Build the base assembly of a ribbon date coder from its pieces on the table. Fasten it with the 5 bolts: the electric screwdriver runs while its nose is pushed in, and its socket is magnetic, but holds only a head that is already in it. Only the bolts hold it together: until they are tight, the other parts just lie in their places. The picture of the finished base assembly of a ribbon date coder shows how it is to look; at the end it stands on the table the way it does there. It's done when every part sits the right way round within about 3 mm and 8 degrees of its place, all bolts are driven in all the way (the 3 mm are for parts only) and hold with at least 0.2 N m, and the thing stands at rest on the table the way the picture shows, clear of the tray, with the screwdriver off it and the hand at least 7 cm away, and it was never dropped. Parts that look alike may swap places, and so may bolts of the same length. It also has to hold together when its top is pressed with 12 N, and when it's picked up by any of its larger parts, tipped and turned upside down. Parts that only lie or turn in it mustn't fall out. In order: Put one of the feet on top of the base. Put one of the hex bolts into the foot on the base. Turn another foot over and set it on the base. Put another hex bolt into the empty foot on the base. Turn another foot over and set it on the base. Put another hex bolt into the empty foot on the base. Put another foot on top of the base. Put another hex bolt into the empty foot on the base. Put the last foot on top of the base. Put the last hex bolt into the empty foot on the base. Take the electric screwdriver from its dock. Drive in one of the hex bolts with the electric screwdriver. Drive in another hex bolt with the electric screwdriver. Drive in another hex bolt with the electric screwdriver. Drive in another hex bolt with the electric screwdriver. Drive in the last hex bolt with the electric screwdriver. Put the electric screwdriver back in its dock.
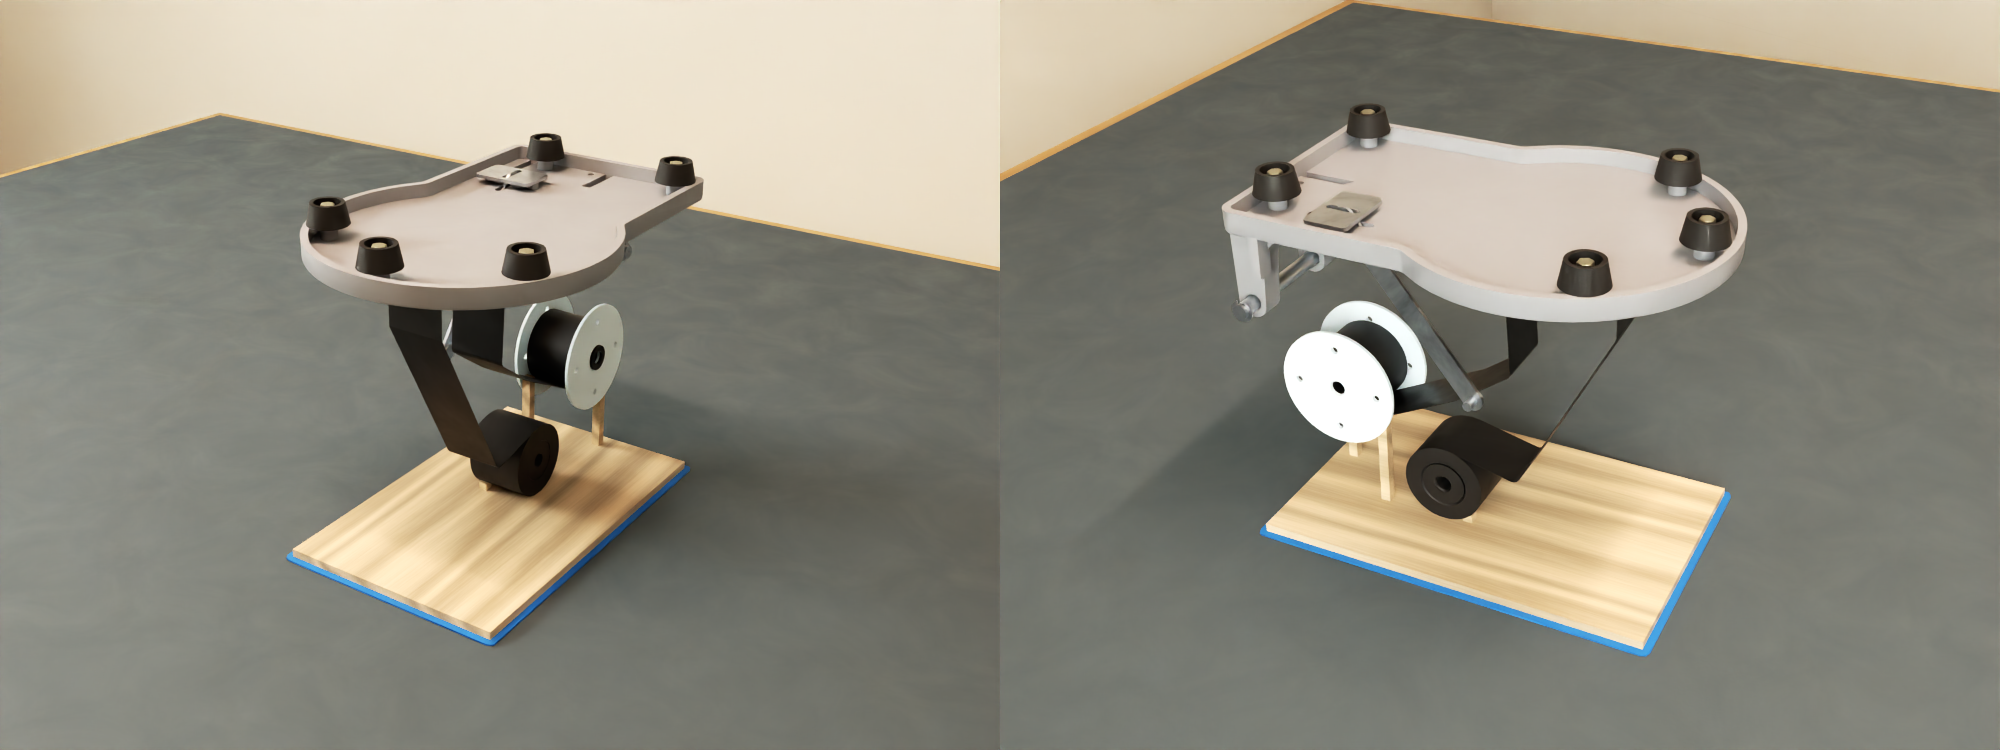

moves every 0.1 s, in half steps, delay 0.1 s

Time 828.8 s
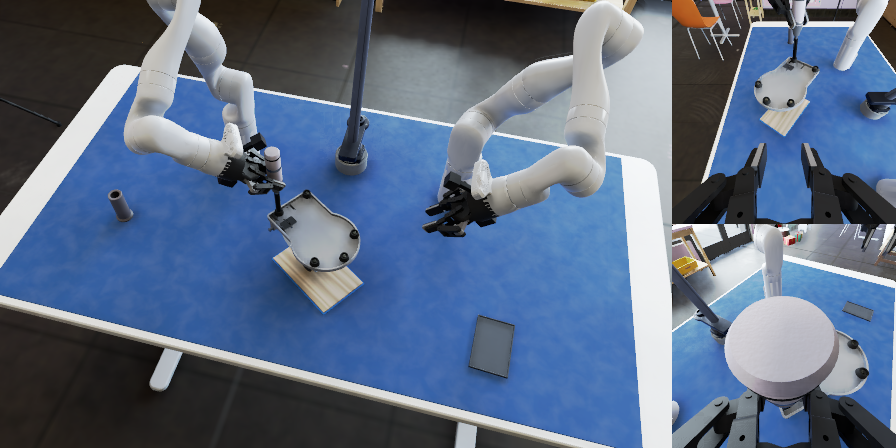C555 R472747460573565520527499404035e416659511 L554740427433573514521500598039e633663487

R500508500
hold
hold
hold
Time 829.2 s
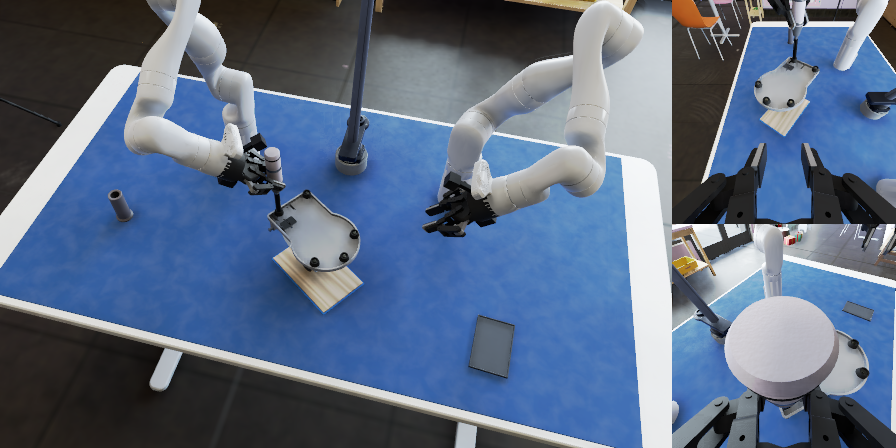C555 R472748460573565520527499404035e416659511 L554740427433573514521500598039e633663487

R500506500
R500508500
hold
hold
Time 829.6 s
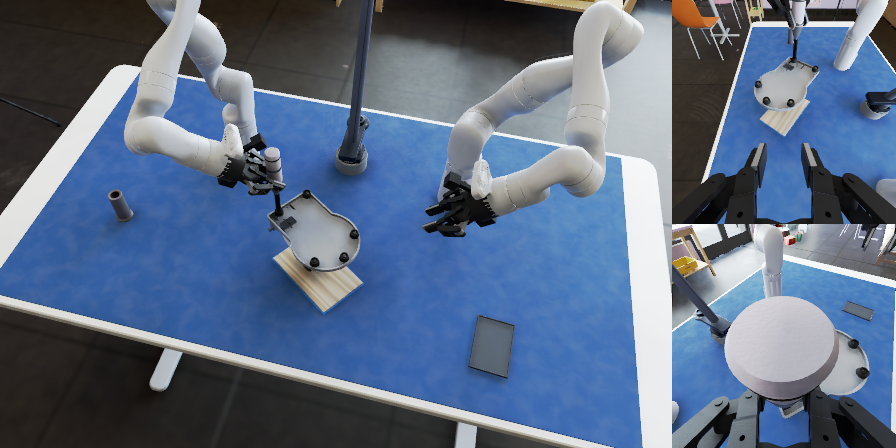C555 R472748460573565520527499404035e416659511 L554740427433573514521500598039e633663487

hold
R500508502
hold
hold
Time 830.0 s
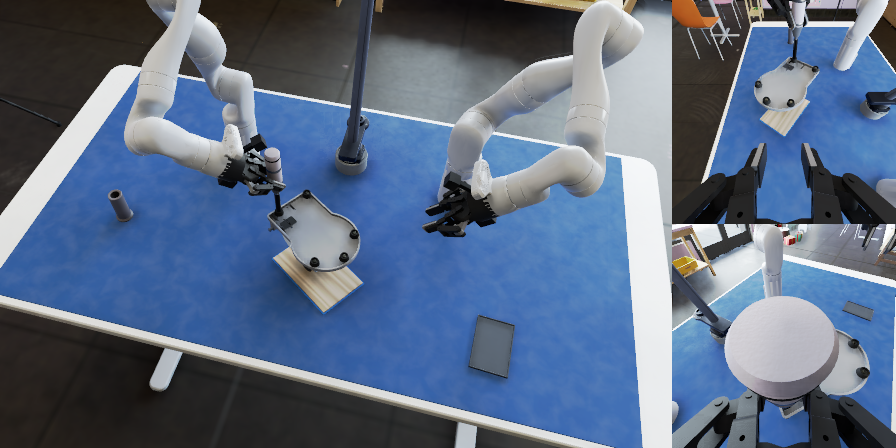C555 R472748460573565520527499404035e416659511 L554740427433573514521500598039e633663487

R500506500
hold
hold
R500508500
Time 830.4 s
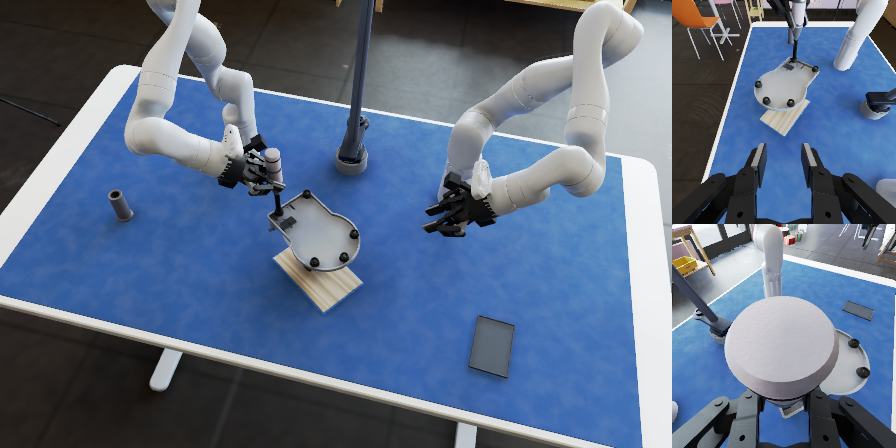C555 R472748460573565520527499404035e416659511 L554740427433573514521500598039e633663487

hold
hold
hold
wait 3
Re507500497
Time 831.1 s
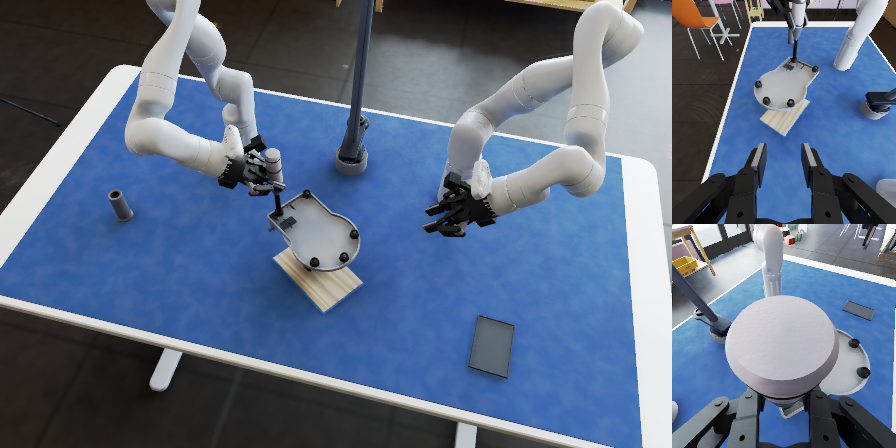C555 R472749460573565520527499404035e416659511 L554740427433573514521500598039e633663487

hold
hold
hold
hold
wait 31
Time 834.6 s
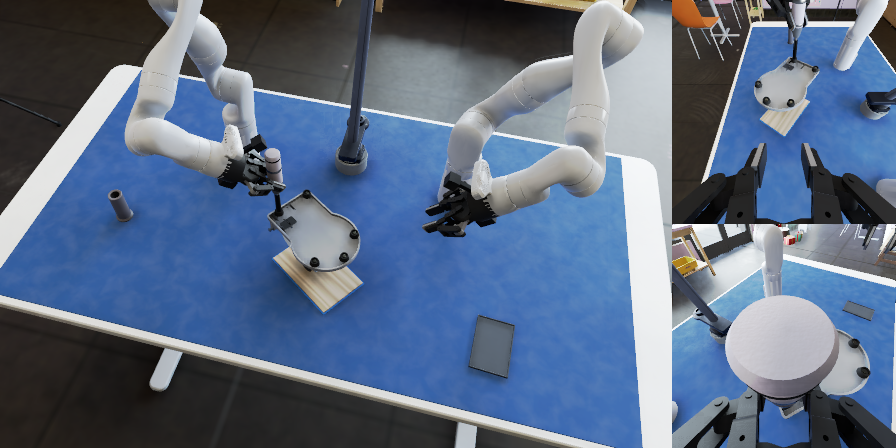C555 R472749460573565520527499404035e417659511 L554740427433573514521500598039e633663487

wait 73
R500504500
R500500502
R500492502
R496486503
R485482505500504502500
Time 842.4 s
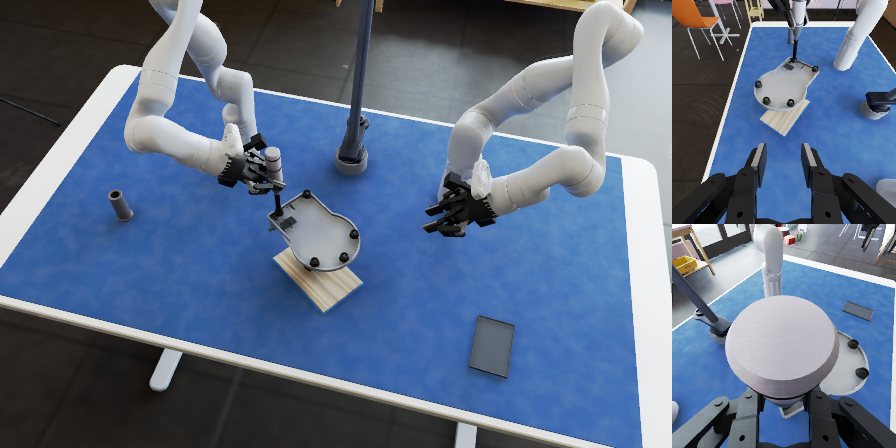C555 R472748460573565520527499404035e417659511 L554740427433573514521500598039e633663487

R469474508501508504500
R441478513501514508500
R422486519501518506500
R407494526501522506500
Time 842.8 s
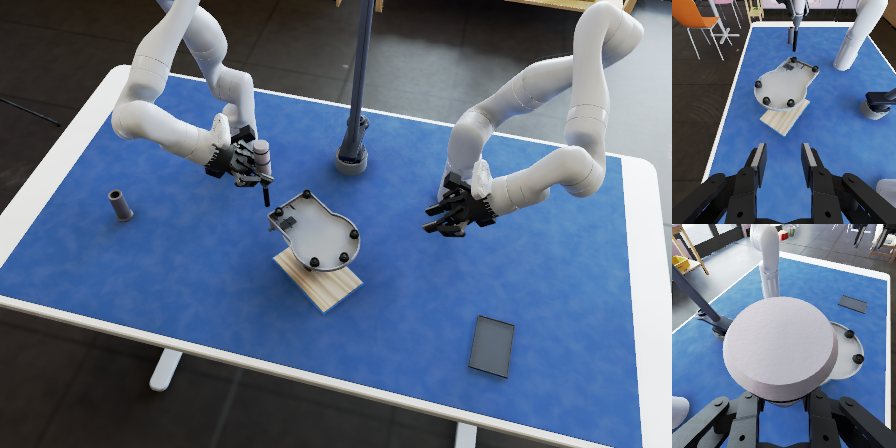C555 R460744462572568513518500402035e417656519 L554740427433573514521500598039e634663487

R401500527500524508500
R397502528500524508500
R393504528499526506500
R393504528501526506500
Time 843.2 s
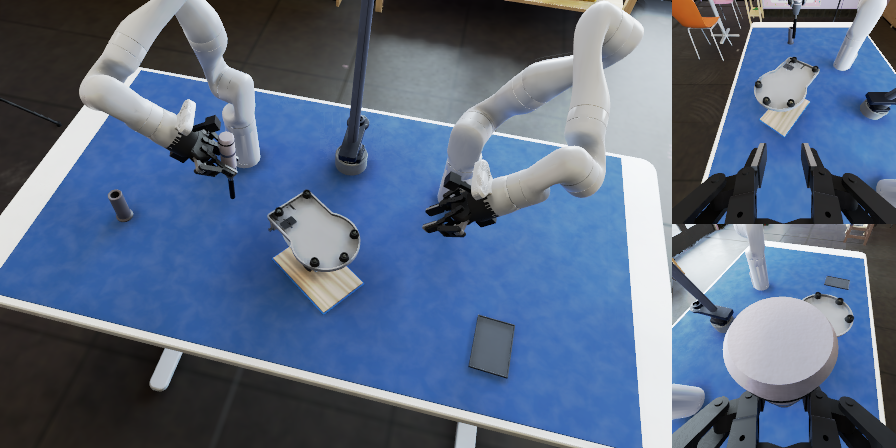C555 R438745467570571499499500400035e415654528 L554740427433573514521500598039e634663487

R393506526501526506500
R395508526499526504500
R393510524498526502500
R393514526500526500500
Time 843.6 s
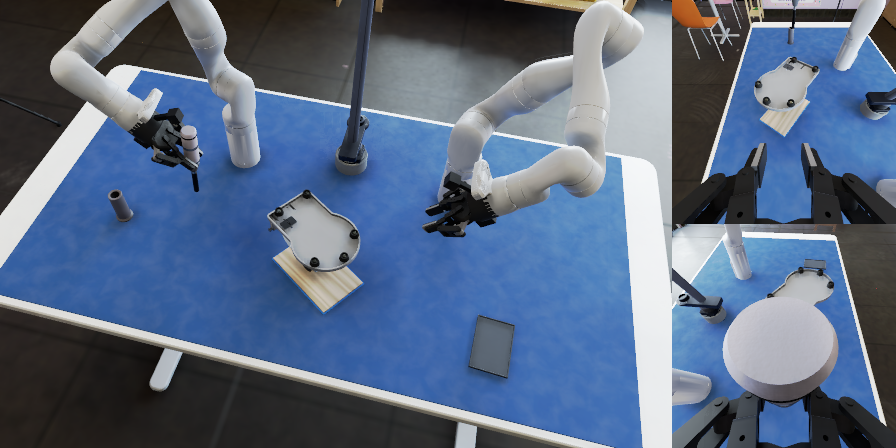C555 R415746472566573485479498402035e411654531 L554740427433573514521500598039e634663487

R393516526500526500500
R395518524498528500500
R399522523498528498500
R399526525497526496500
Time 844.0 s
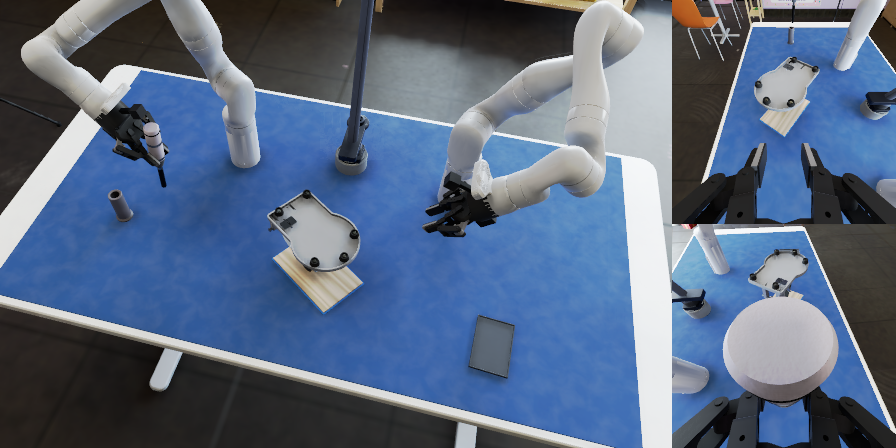C555 R392751476562573471460498408035e402656529 L554740427433573514521500598039e633663487

R399528527497526496500
R401530527497526496500
R403536527497526494500
R405540524497526493500
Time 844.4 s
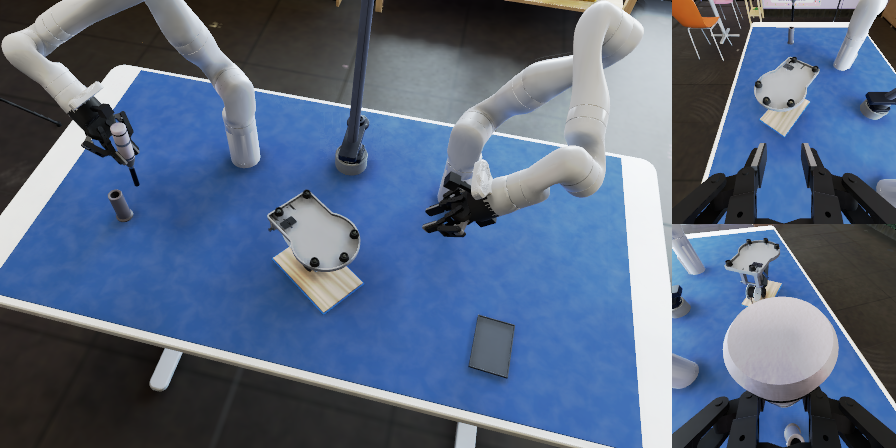C555 R370757481558570458444498417035e387662527 L554740427433573514521500598039e633663487

R410544521495524493500
R428548516495520495500
R447552512497516494500
R469558506499510496500
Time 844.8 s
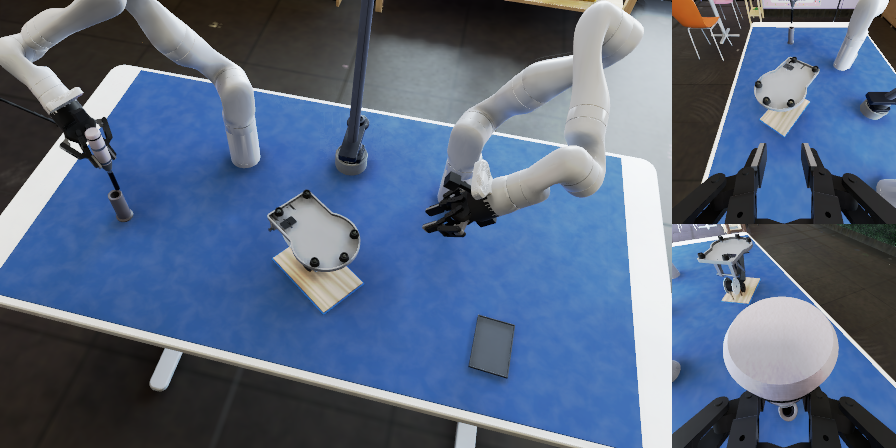C555 R355766484555566449433498426035e375669527 L554740427433573514521500598039e633663487

R484562503500506500500
R494566501
R496568503
R500564502
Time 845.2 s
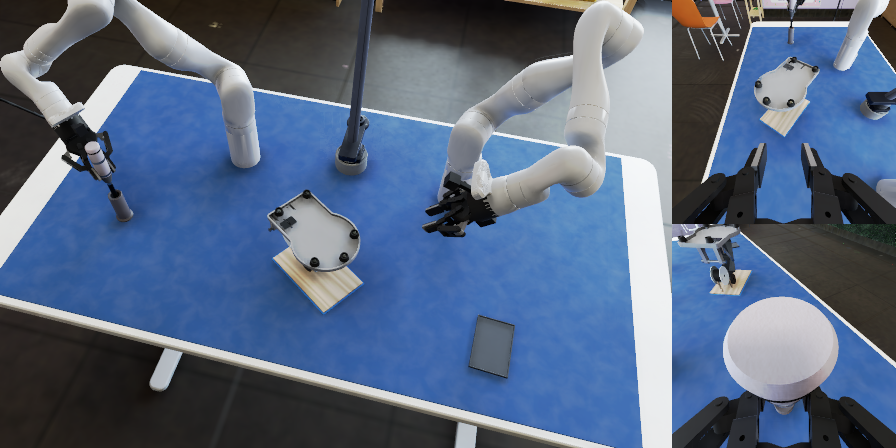C555 R351782485554565446430499429035e363678525 L554740427433573514521500598039e633663487

R502554502500500500500
R500542502
R498534500
R500524498
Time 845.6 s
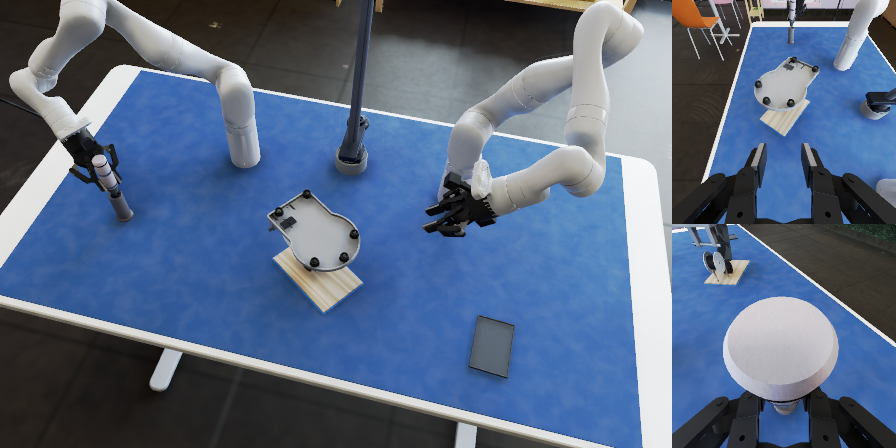C555 R352792485554565446430499429035e358683524 L554740427433573514521500598039e633663487

R500518500
R500510500
R500506500
R502504500
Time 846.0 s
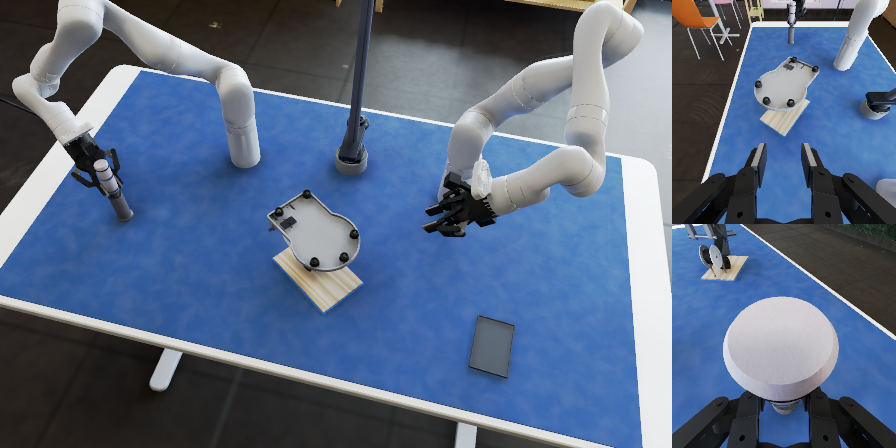C555 R351795485553565446430499429035e357684524 L554740427433573514521500598039e633663487

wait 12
R504500499500500498524
hold
hold
hold
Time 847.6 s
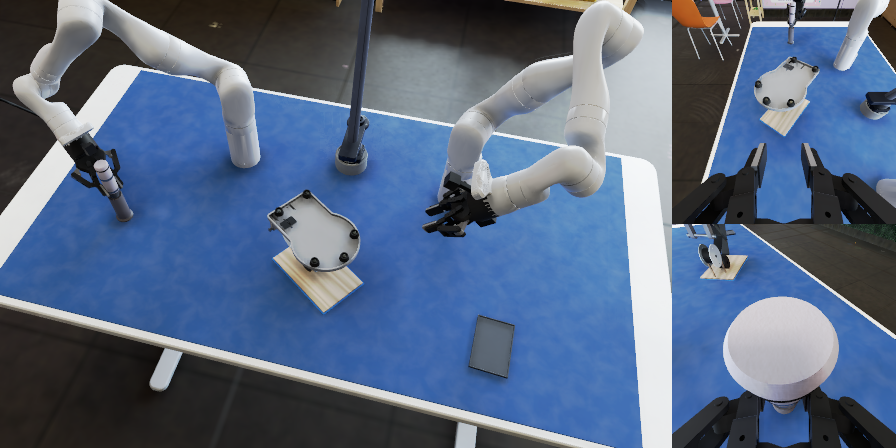C555 R351795485553565446430499429036e357684524 L554740427433573514521500598039e633663487

R498502500
hold
hold
R495498505
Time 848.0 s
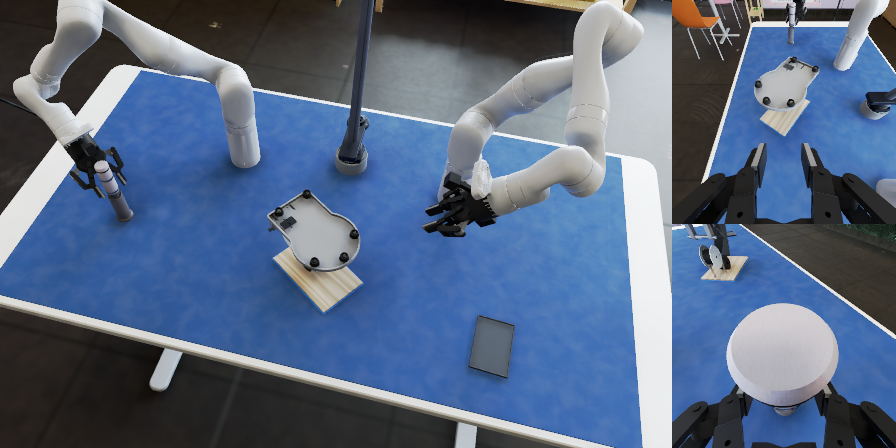C555 R352795485554565446430499429059e357685523 L554740427433573514521500598039e633663487

R490496510
R480494522
R471494530
R456488539
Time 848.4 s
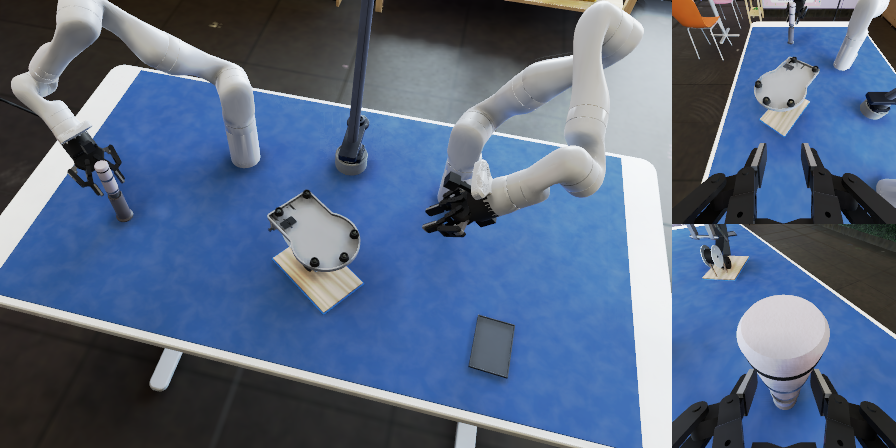C555 R349795487554565446430499429059e356685525 L554740427433573514521500598039e633663487

R453482542
R455476541
R462472534
R474472523
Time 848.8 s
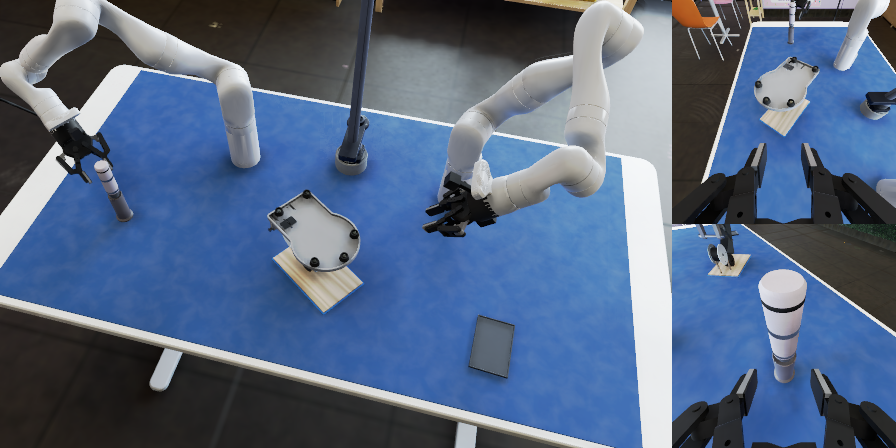C555 R340791496554565446430499429059e352688530 L554740427433573514521500598039e633663487

R485478515
R493488505
R496494503
hold
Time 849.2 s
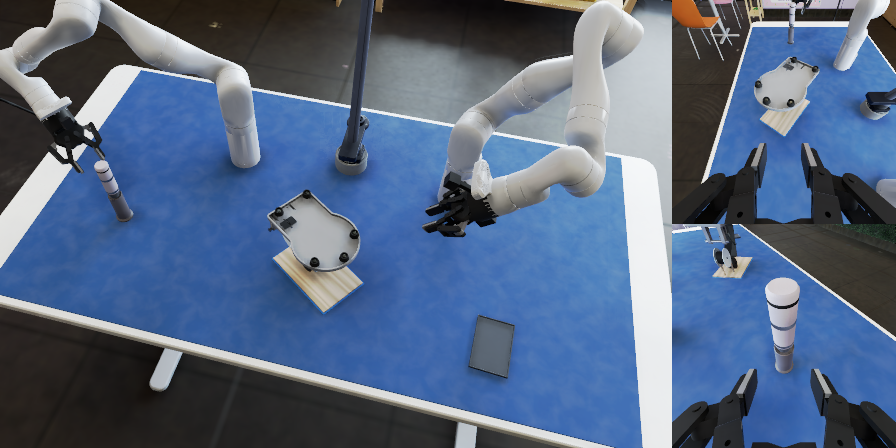C555 R336786500554565446430499429059e351688532 L554740427433573514521500598039e633663487

hold
hold
hold
hold
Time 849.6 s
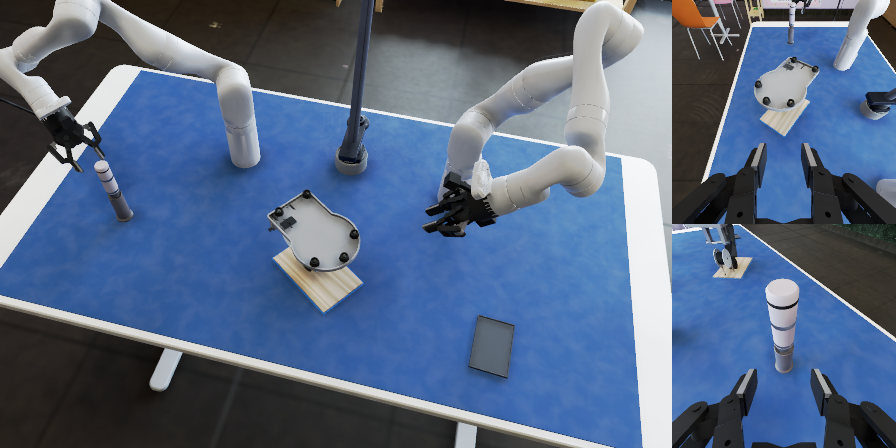C555 R336786500554565446430499429059e351688532 L554740427433573514521500598039e633663487

hold
hold
hold
hold
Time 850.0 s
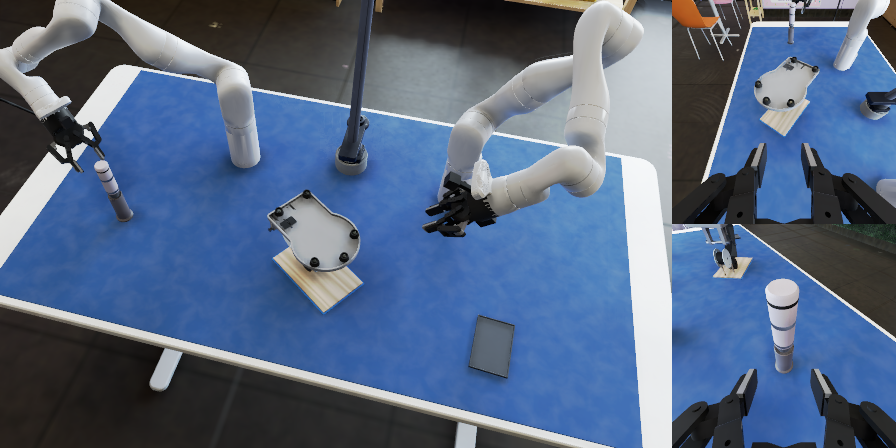C555 R336786500554565446430499429059e351688532 L554740427433573514521500598039e633663487

done
